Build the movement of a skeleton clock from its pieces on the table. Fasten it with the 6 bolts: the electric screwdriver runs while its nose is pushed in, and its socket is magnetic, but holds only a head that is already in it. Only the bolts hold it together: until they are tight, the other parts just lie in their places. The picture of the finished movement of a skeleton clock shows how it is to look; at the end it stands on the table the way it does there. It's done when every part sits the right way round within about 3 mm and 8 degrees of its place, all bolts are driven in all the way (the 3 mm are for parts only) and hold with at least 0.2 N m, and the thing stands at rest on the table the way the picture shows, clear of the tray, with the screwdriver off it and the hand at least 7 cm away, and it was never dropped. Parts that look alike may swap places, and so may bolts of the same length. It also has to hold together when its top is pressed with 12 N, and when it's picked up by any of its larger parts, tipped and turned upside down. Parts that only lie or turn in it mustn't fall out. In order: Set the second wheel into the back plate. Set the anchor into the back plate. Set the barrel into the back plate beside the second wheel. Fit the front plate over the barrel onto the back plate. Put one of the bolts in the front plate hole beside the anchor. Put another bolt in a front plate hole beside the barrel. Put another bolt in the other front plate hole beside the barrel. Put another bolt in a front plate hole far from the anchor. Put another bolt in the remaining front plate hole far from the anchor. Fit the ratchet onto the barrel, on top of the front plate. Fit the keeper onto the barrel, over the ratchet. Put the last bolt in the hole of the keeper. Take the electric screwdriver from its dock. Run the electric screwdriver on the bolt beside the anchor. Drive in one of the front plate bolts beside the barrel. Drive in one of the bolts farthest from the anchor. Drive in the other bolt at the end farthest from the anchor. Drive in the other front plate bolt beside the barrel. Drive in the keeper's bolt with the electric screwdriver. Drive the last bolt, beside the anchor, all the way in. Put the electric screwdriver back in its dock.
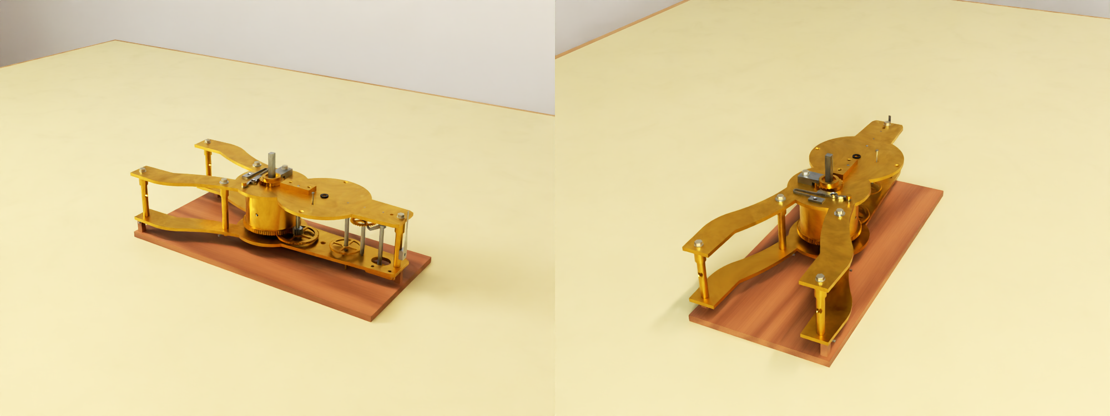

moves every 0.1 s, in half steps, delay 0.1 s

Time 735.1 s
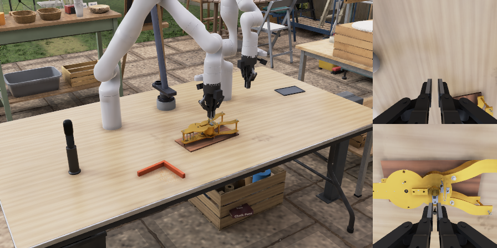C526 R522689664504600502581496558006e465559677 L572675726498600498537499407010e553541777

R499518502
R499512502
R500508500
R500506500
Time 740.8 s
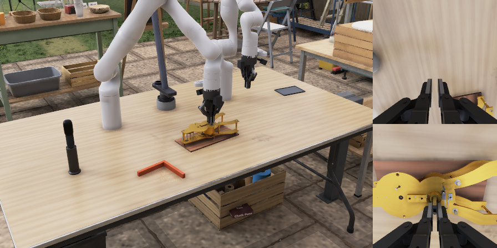C526 R522696664504600502581496559006e468562676 L572675726498600498537499407010e553541777

hold
hold
hold
hold
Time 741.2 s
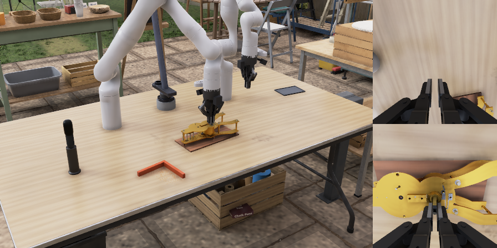C526 R522696664504600502581496559006e468562676 L572675726498600498537499407010e553541777

hold
hold
hold
hold
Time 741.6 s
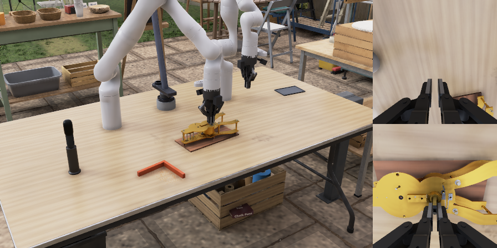C526 R522696664504600502581496558006e468562676 L572675726498600498537499407010e553541777

hold
hold
hold
hold
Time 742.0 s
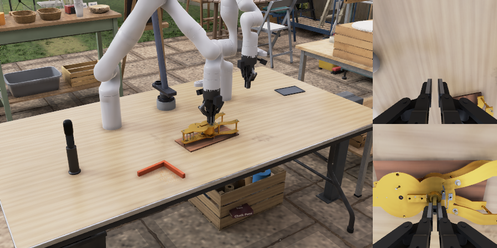C526 R522696664504600502581496558006e468562676 L572675726498600498537499407010e553541777

hold
hold
hold
hold
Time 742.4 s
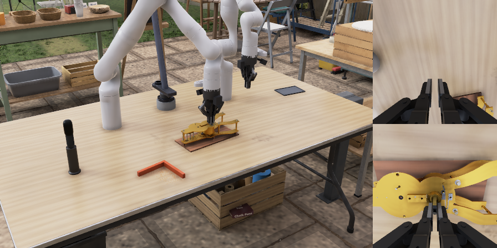C526 R522696664504600502581496559006e468562676 L572675726498600498537499407010e553541777

hold
hold
hold
hold
hold
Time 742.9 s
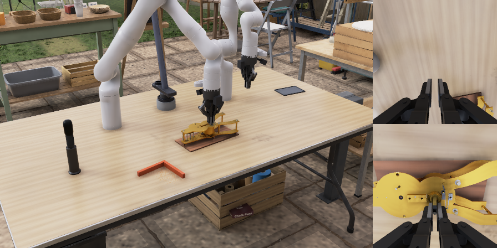C526 R522696664504600502581496559006e468562676 L572675726498600498537499407010e553541777

hold
hold
hold
hold
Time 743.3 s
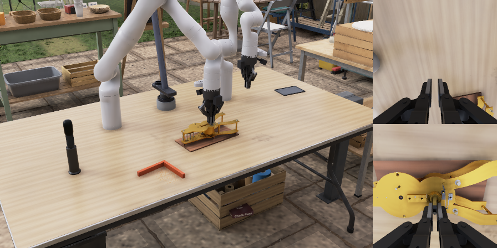C526 R522696664504600502581496559006e468562677 L572675726498600498537499407010e553541777

hold
hold
hold
hold
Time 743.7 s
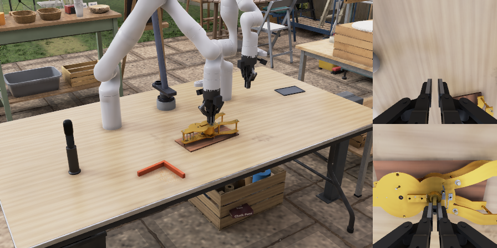C526 R522696664504600502581496559006e468562677 L572675726498600498537499407010e553541777

hold
hold
hold
hold
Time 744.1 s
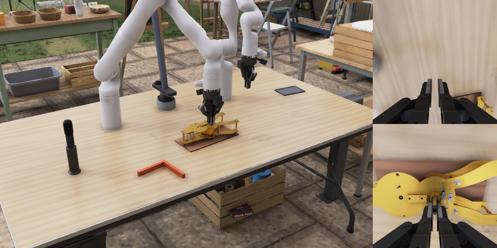C526 R522696664504600502581496559006e468562676 L572675726498600498537499407010e553541777

hold
hold
hold
hold
hold
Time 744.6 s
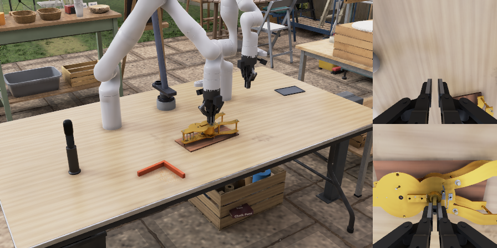C526 R522696664504600502581496559006e468562677 L572675726498600498537499407010e553541777

hold
hold
hold
hold
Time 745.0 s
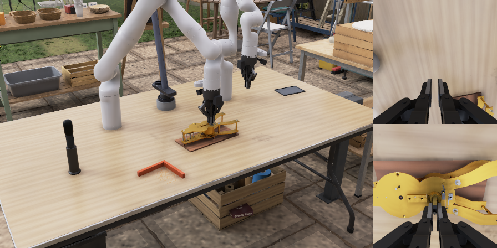C526 R522696664504600502581496559006e468562676 L572675726498600498537499407010e553541777

hold
hold
hold
hold
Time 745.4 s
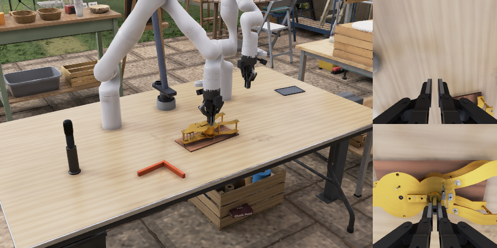C526 R522696664504600502581496559006e468562677 L572675726498600498537499407010e553541777

R499502502500500500514
R499502502500500500505
hold
hold
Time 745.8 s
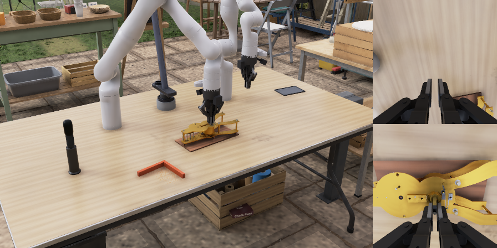C526 R522696664504600502581496558011e468562677 L572675726498600498537499407010e553541777

hold
hold
R501496498
R501490498
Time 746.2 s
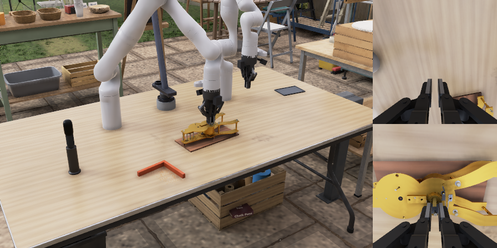C526 R522696664504600502581496559011e468562677 L572675726498600498537499407010e553541777

R501480498
R499466497500502500500
R489456494500506500539
R472450488500516500500
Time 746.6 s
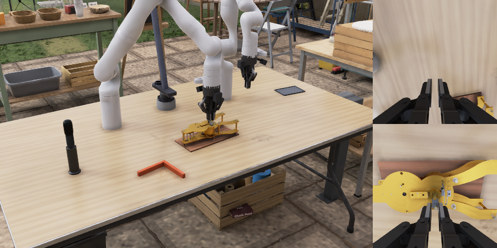C526 R521689664504600501582496557011e464559678 L572675726498600498537499407010e552541777

R452454479500528500500
R435458468500540500500
R421462461502548501500
R410464455502552501500
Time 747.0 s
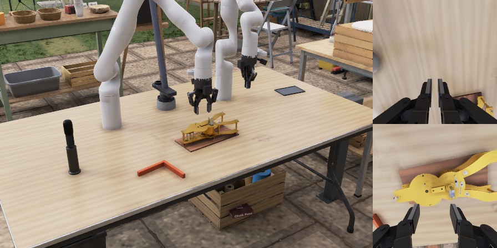C526 R509680658504600500594496533050e452552680 L572675726498600498537499407010e553541777

R405462453500554500500
R402466454499556502500
R403468456499556502500
R403468461502556501500
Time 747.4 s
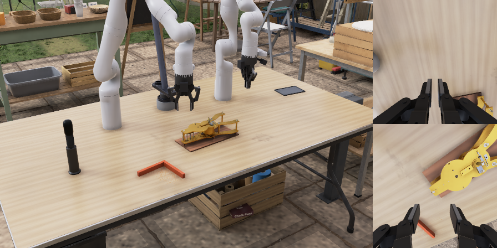C526 R490673649504600498600496492050e437546683 L572675726498600498537499407010e553541777

R403468461500556500500
R405470457499554502500
R404472454501554503500
R402472454502556501500
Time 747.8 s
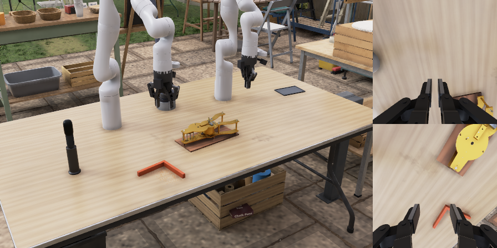C526 R470666640504600497588495452050e425542686 L572675726498600498537499407010e553541777

R403476456500558500500
R407478454499556502500
R406480451501556503500
R407482449499556502500
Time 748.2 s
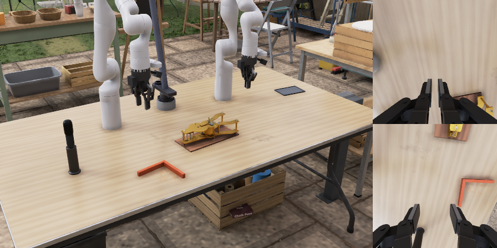C526 R451661629502600496560496420050e418541688 L572675726498600498537499407010e552541777

R406484451499558502500
R403486452500558500500
R399486452502556501500
R400488454502556501500
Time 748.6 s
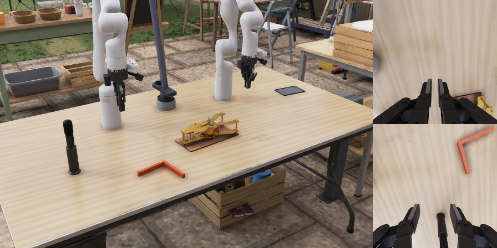C526 R431658618501600496522496402050e417541686 L572675726498600498537499407010e552541777

R401488455499558502500
R401488455499558502500
R402488454500558500500
R404492454500558500500
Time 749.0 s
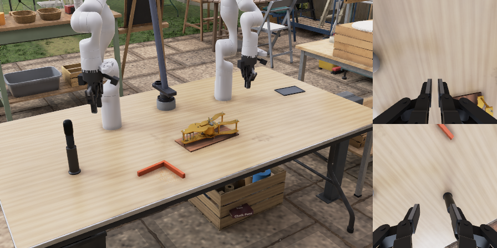C526 R410655607499600496478496402050e419543678 L572675726498600498537499407010e552541777

R410494455499554502500
R418496457500550500500e516520434
R432498462500540500500
R453500473500528500500
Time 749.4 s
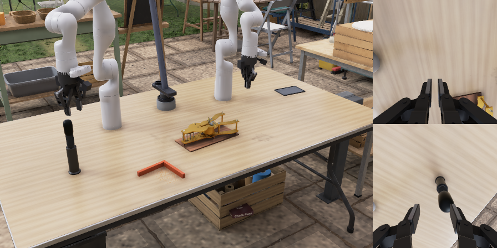C526 R394654598497600497447496415050e421546668 L572675726498600498537499407010e552541777

R476502485499516502500
hold
R498500499
hold
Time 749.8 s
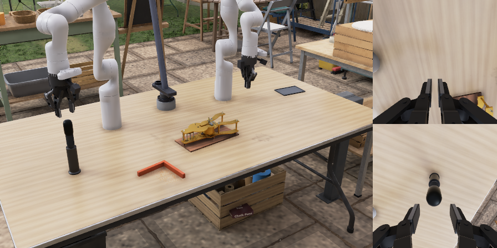C526 R389654595497600497439495421050e422548662 L572675726498600498537499407010e552541777

hold
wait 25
R500504500
R500510500
R500524500
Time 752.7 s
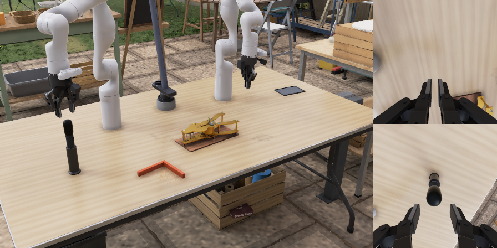C526 R389654595496600497439495421050e422548662 L572675726498600498537499407010e553541777

R499534502
R497542501
R498544499
R498548499
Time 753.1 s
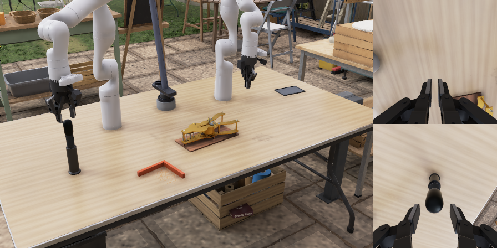C526 R389662595496600497439496421050e423549658 L572675726498600498537499407010e553541777

R500544500
R499538502
R501530503500500500500
R502520501
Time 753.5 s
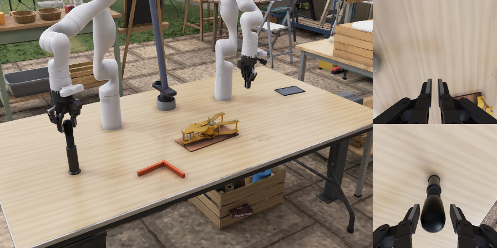C526 R389671595496600497439496421050e423551654 L572675726498600498537499407010e553541777

R502514501
R500510500
R500506500
R502502501
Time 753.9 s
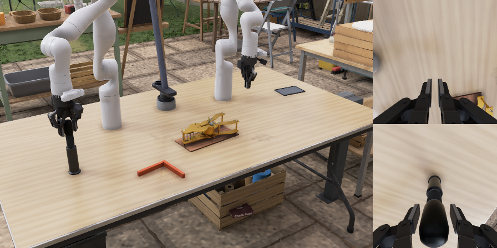C526 R389674595497600497439496421050e423552653 L572675726498600498537499407010e553541777

hold
R502498501500500500460
R500498500500500500460
R500500500500500500460
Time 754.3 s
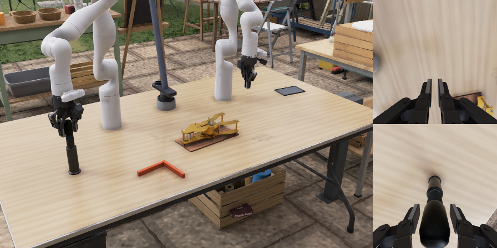C526 R390674595497600497439496421050e423552653 L572675726498600498537499407010e553541777

R500500500500500500460
R500502500500500500490
R500502500500500500490
R500502500500500500490
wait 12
R500500500
R500496500
R500488500
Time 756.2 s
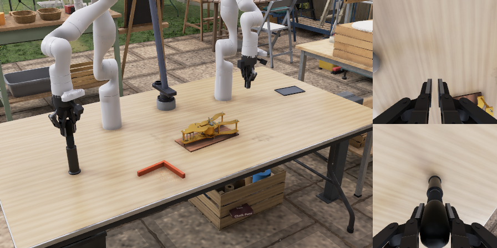C526 R390674595496600497439496421034e423552653 L572675726498600498537499407010e553541777

R500474500
R502460496
R502442496
R500428500
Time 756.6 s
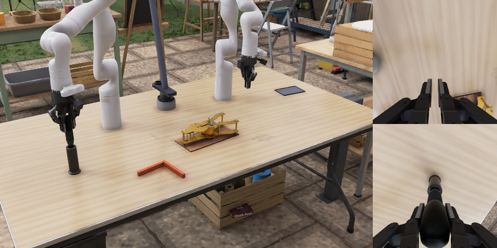C526 R390666595496600497439496421034e423550657 L572675726498600498537499407010e553541777

R498416499
R504414500
R517422507500498500500
R530438516500494500500
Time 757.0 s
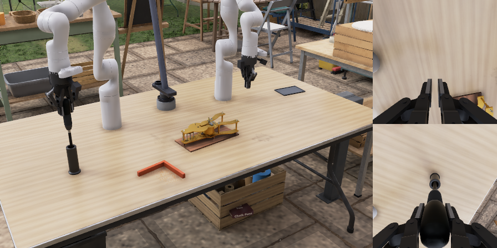C526 R391649596496600497439495421034e421546666 L572675726498600498537499407010e553541777

R554462522500488500500
R576484528501486498500
R591498537501484498500
R597502544500482500500
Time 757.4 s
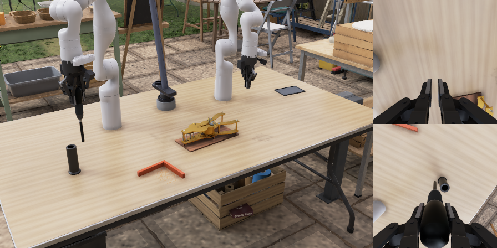C526 R406644602497600496447495415034e420543678 L572675726498600498537499407010e552541777

R599502547500482500500
R598502549501482498500
R598500549501480498500
R599500547501480498500
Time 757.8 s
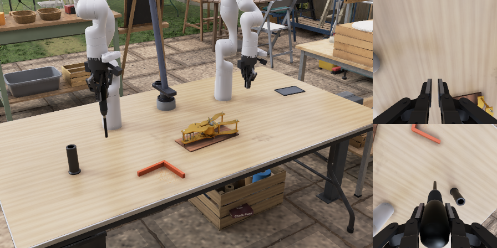C526 R424645611498600496457495410034e417541687 L572675726498600498537499407010e552541777

R598498546501482498500
R595498547501482498500
R598502546501482498500
R600504546500482500500
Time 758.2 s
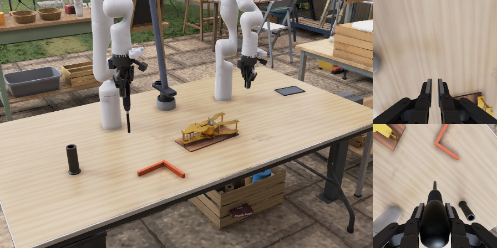C526 R448645623499600496472496404034e414541693 L572675726498600498537499407010e553541777

R600504546500482500500
R600504546501480498500
R599502545501480498500
R598502546501482498500
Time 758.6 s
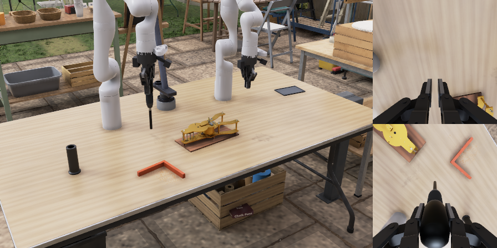C526 R469646634499600496486496401034e418541692 L572675726498600498537499407010e552541777

R598502546499482497500
R595506547501482498500
R589504542501484498500
R575504534500486500500
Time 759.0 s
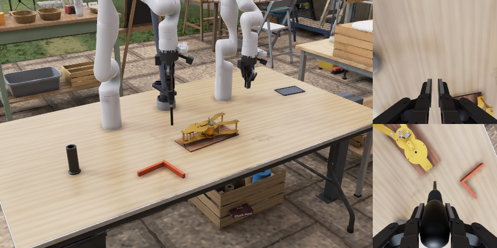C526 R487647643500600496497496400034e424542690 L572675726498600498537499407010e552541777

R556502522499490497500
R535502516501494498500
R515498506501496498500
hold
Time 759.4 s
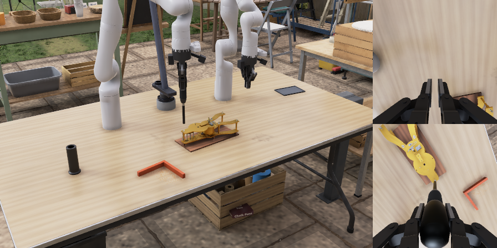C526 R497648648501600496504496400034e431543689 L572675726498600498537499407010e553541777

hold
hold
hold
hold
R500500500
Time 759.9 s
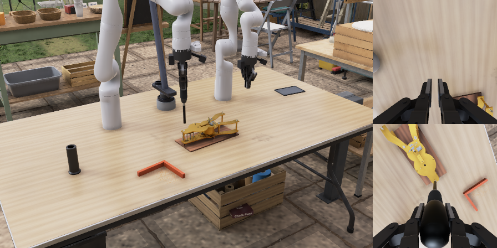C526 R497648647501600496504496400034e431543689 L572675726498600498537499407010e552541777

hold
hold
R500498500
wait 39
R500504500
R501512498499500502500
R501524498
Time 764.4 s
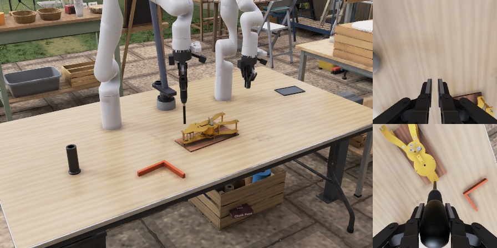C526 R497649647501600496504496400034e432544689 L572675726498600498537499407010e553541777

R500530500501500503500
R500526500
R500516500
R501508498
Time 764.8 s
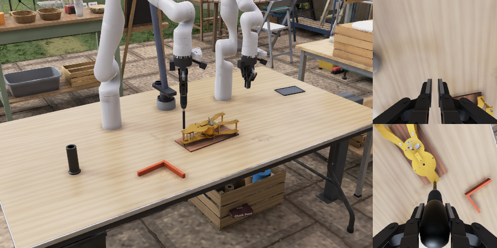C526 R497655647500600496504496400034e435544688 L572675726498600498537499407010e553541777

R500504500
hold
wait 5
R498498499
hold
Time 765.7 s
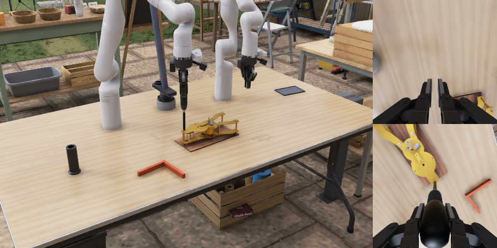C526 R498656647500600496504496400034e435544688 L572675726498600498537499407010e553541777

R498498499
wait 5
R500502500
R500508500
R500512500
